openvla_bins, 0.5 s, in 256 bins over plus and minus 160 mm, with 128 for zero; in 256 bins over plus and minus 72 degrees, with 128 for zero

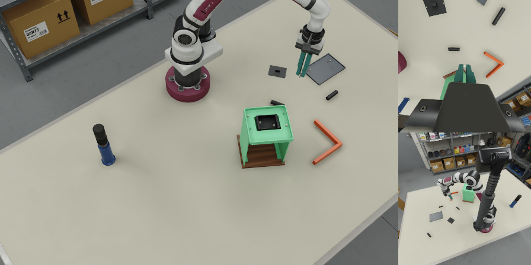R 348 -206 1544, -7 69 72, 87 39 -29, 6. Camera 2135, 0 -54 -84

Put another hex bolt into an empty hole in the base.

93 167 65 156 172 148 0
